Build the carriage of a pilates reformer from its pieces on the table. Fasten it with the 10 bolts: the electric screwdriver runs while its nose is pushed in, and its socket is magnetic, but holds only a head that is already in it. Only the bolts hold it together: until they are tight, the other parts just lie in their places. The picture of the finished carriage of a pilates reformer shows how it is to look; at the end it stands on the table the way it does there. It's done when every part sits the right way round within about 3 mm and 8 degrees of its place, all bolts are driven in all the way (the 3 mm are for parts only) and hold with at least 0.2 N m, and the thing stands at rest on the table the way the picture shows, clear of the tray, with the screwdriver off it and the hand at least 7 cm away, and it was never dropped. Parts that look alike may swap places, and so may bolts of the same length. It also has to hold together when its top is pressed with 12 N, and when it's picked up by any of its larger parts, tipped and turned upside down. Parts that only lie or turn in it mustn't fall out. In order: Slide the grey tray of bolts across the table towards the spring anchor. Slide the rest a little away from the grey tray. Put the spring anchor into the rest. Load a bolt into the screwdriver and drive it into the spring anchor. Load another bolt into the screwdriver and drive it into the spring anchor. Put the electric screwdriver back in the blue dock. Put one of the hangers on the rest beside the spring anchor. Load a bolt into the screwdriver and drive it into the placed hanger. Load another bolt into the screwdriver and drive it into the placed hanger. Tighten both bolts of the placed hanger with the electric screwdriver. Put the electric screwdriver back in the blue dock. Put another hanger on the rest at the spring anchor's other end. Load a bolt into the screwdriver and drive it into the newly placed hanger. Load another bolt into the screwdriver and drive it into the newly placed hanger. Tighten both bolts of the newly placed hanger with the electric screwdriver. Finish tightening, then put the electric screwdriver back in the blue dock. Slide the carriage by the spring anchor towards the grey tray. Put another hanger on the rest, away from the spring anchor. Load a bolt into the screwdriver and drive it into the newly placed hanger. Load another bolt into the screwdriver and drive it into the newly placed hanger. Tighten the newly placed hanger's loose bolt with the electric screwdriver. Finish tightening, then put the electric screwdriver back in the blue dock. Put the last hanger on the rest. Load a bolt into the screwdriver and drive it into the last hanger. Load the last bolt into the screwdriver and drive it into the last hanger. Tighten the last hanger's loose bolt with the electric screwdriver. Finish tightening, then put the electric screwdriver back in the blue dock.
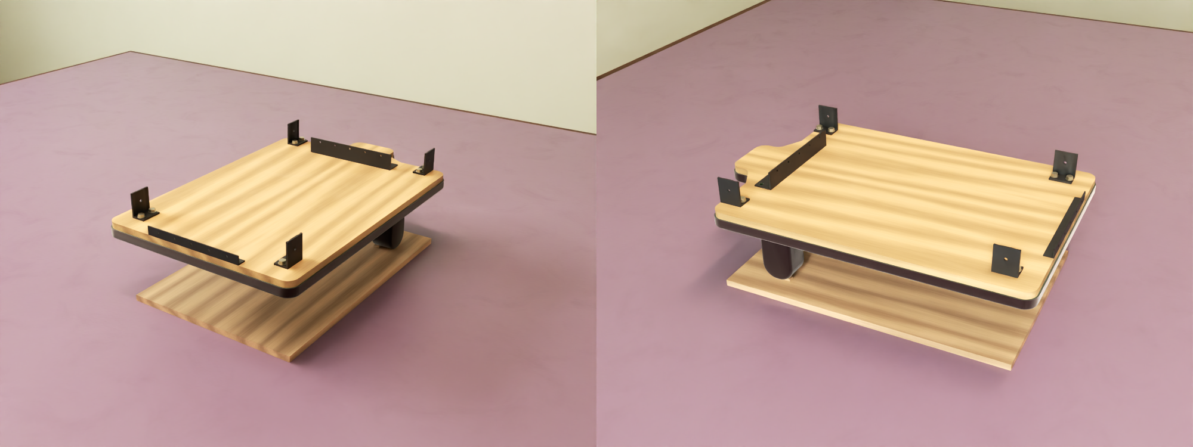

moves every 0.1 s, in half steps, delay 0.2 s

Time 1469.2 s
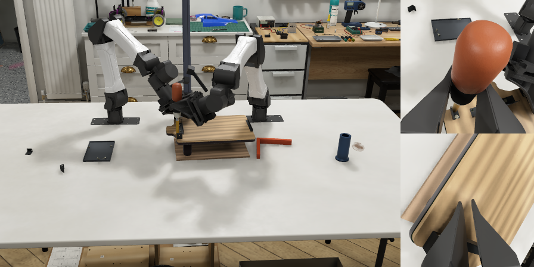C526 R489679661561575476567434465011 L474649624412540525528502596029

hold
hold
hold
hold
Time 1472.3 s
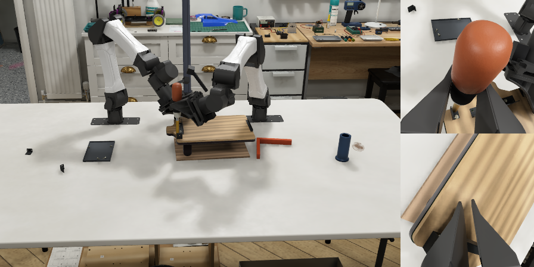C526 R489679661561575476567434465011 L474648624412540525528502596029

hold
hold
hold
hold
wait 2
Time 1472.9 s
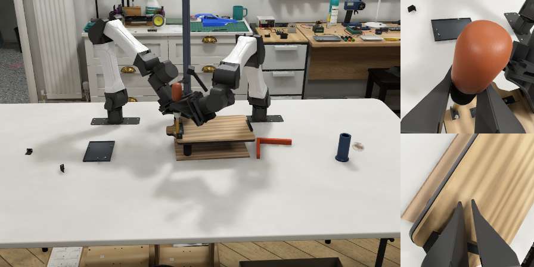C526 R489679661561575476567434465011 L474648624412540525528502596029

hold
hold
hold
hold
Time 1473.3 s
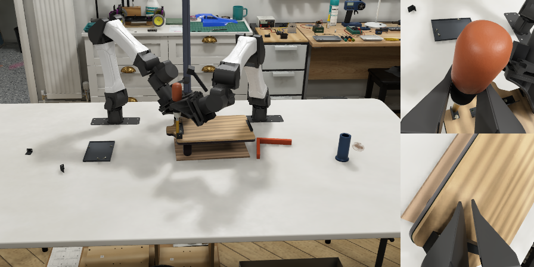C526 R489679661561575476567434465011 L474648624412540525528502596029

hold
hold
hold
hold
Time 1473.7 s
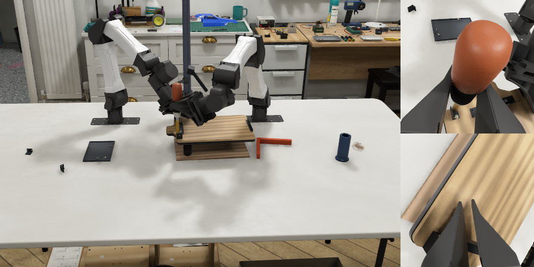C526 R489679661561575476567434465011 L474648624412540525528502596029

hold
hold
hold
hold
hold
hold
hold
hold
hold
hold
hold
hold
hold
hold
hold
hold
R502496499
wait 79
R502494499499500498497 L499460505
R500488500498500497500 L499458505497504514500
R497478499497500495500 L501456506496504516500
R497456495496504489500
R495434487494506482500
R485418471496514477500 L500456507
